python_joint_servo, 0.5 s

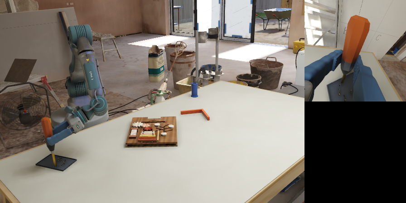R joints 20 34 108 -79 71 -42, 463 -399 135, -25 -89 -37, -96 27 1, 33. Torso joints 16. Base. Camera 1688 -878 713, -71 62 -34, 67 74 -5
arm.servo_j([0.341, 0.591, 1.876, -1.380, 1.236, -0.725])
arm.gripper.move(0.033)
torso.move(0.016)
base.move(0.000, 0.000, 0.000)

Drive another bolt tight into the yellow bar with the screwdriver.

arm.servo_j([0.338, 0.757, 1.546, -1.107, 1.524, -0.791])
arm.gripper.move(0.020)
